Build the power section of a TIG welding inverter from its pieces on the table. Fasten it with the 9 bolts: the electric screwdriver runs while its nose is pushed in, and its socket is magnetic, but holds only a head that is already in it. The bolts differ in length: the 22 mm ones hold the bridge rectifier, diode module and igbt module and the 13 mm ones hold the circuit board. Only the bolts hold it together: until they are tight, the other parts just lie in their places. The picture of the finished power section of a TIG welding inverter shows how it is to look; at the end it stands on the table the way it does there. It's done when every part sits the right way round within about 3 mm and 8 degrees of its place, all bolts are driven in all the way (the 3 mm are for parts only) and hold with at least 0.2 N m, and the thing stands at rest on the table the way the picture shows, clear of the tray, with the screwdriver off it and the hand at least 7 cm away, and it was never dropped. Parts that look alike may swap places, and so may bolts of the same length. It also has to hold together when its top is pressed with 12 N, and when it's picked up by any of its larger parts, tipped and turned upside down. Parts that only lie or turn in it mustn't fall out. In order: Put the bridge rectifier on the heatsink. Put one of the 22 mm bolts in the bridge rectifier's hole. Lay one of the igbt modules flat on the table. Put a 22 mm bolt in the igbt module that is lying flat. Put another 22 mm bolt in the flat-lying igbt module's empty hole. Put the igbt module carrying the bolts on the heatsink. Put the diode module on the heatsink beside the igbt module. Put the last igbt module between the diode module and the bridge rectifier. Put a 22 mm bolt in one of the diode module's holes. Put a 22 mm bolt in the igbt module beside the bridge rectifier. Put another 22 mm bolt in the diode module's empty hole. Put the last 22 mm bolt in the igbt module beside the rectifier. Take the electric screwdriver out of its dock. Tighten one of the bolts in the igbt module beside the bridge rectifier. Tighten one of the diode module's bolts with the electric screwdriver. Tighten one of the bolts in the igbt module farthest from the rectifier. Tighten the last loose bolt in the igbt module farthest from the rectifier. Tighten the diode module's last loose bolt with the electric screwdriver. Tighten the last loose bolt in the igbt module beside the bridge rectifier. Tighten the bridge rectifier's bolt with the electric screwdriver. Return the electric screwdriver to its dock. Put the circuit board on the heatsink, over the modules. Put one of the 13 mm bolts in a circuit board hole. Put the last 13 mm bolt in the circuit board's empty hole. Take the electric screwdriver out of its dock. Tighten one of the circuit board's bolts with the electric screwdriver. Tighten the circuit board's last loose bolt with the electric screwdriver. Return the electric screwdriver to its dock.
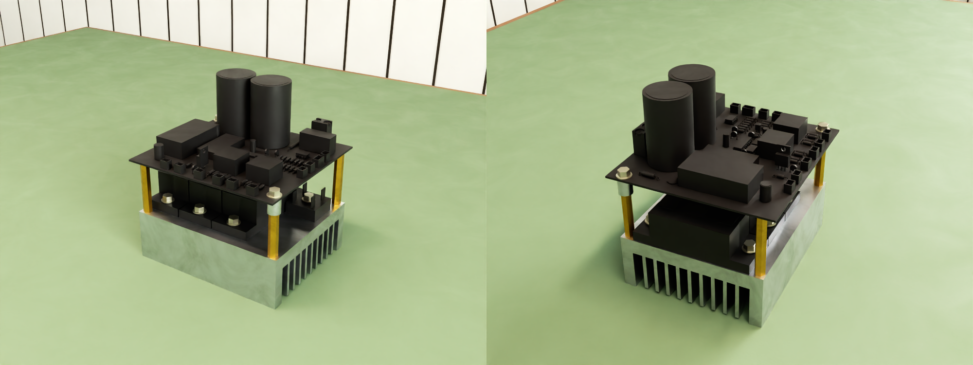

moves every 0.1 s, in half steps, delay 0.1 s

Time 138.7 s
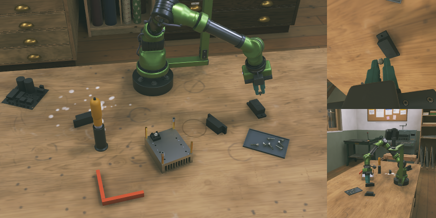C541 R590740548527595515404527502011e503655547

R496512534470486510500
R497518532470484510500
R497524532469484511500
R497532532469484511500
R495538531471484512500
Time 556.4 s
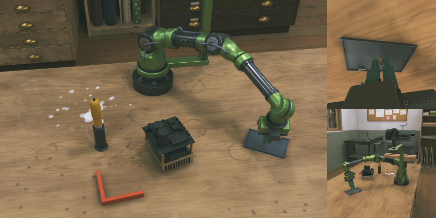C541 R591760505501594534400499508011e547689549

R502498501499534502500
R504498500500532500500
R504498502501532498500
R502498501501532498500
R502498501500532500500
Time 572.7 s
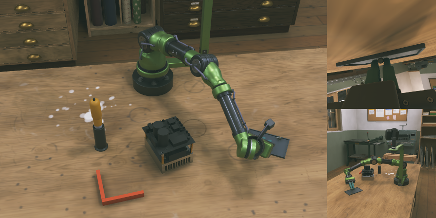C541 R592764505549557566420499560011e535700533

R496482498499500502500
R494476495496502507500
R488476489494506515500
R480482485492508520500
R474490480489510526500
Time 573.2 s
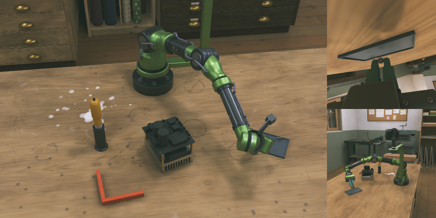C541 R590759504547563563422495563011e535695534

R470494476487512529500
R468496475489514530500
R468494475487516529500
R465494475487518529500
R465494475487518529500
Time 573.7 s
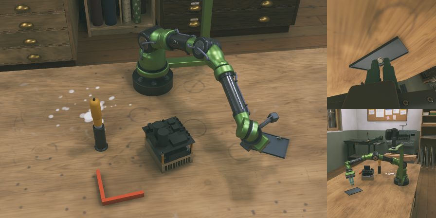C541 R581757497534580549434484573011e537688539

R464494475485520528500
R464492475486520527500
R463490476487522525500
R460490477488524523500
R456488475489526521500
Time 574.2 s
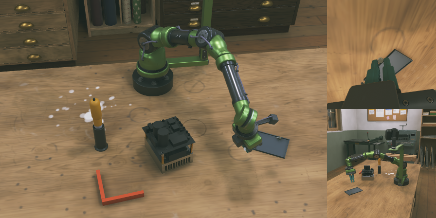C541 R571755490521592533455479587011e539682544

R455488474489526521500
R452490475490528520500e511492514
R450488474491530518500
R450488474492532516500
R449486476493532514500
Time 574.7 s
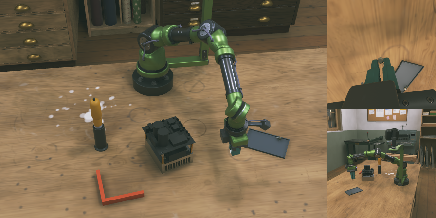C541 R558752483510598520484482597011e541679547

R447484480496532512500
R447484482497534510500
R447484482499534511500
R448484482502534510500
R447486484503536508500
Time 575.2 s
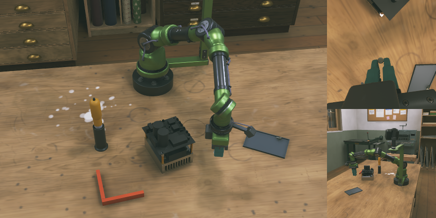C541 R544747478505599514517485597011e539678547

R446486486503536508500
R447486489505534507500
R446486488507532508500
R446486491508532511500
R447486493508532511500
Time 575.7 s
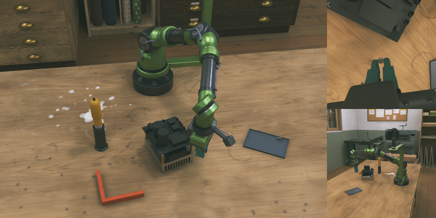C541 R529743474502598518548483586011e534678542

R446486495507532513500
R444484496509532514500
R445484497508532515500
R447486498507532517500
R449486499504530518500
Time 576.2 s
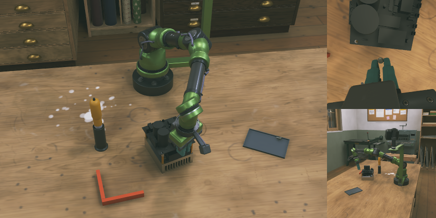C541 R515739473496597525574486566011e528681536

R448486500503528520500
R453492500503524520500
R459500501502522519500e497520489
R471508503502516514500
R483516503502510510500
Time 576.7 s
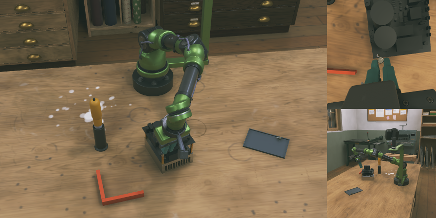C541 R502737473486594530589499546011e525684533

R491518500
R498514499499502502500
R500508500
hold
hold
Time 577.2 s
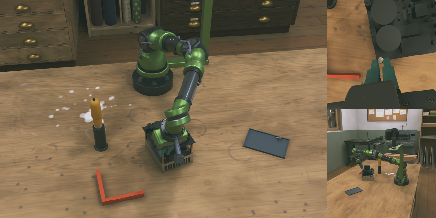C541 R501741473484594530590502543011e526687532

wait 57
R500502500
R499506502
R501510503
R502510501
R502510501
R502510501
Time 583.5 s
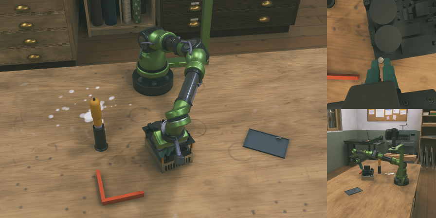C541 R501742473484594530590502543011e527687532

R502508501
hold
hold
hold
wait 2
R500500500501500498514
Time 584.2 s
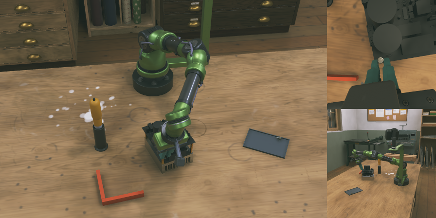C541 R501744474484594530590502543011e527688532

R500500500501500498513
hold
hold
hold
hold
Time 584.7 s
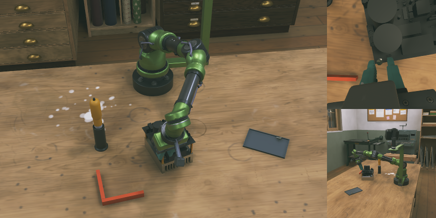C541 R501744474485594531590501543024e527688532

R500498500
R500494500
R500490500
R501482498
R502472496
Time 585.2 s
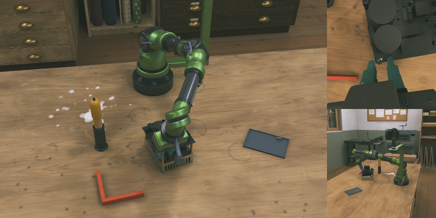C541 R501742474484594531590501543024e527687532

R503464495
R503464495
R503472495
R502482496
hold
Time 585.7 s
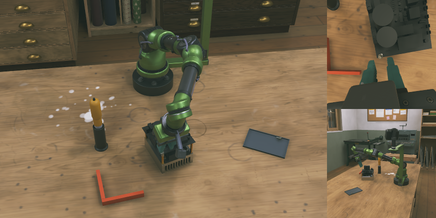C541 R502734472484594531591501543024e523684532

hold
R500500500
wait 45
R504500500500496500500
R510502498501492498492
R519504498503484495500
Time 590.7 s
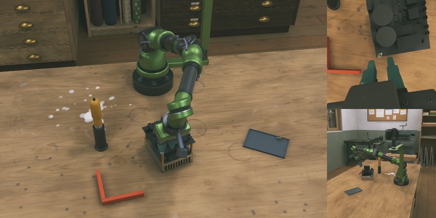C541 R503733472484594531590501544024e523684532

R527506500504476493500
R536506500503470490500
R539508498504466488500
R541508499504464488500
R539508502504464488500
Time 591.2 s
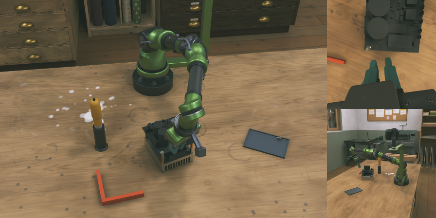C541 R511735472484594530575492566016e525684533

R539506502504466488500
R539508502503466490500
R538508504503466490500
R540508505504466488500
R540508505504466488500
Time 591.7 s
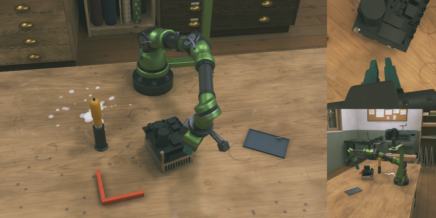C541 R522737473484595528548483586016e528683535

R540508505503464490500
R540508505505464491500
R542508506505464491500
R541508508503466490500
R541508508503466490500
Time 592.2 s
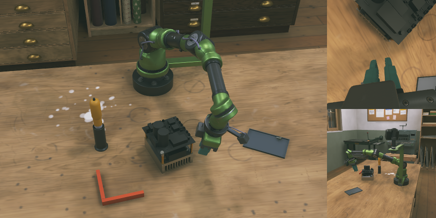C541 R533740474484595526515477596016e531683536

R538508508503464490500
R539508511505464491500
R539508511505464491500
R540508509503464490500
R540506509503464490500
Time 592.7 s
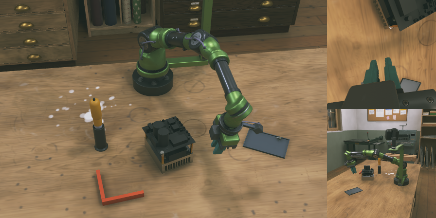C541 R544742477484596524480473594016e534683539

R539506511505464491500
R540508514505464491500e516508508
R542510515505466491500
R540508514504466493500
R537506512502466492500
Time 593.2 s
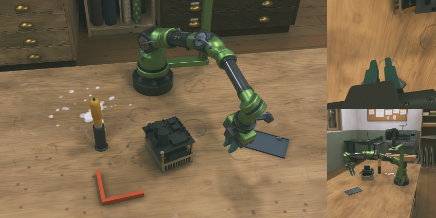C541 R555744480485596522448473581016e537684541

R537506515503464490500
R538508517505464491500
R537508516504464493500
R536508518504464493500
R536508521504464493500
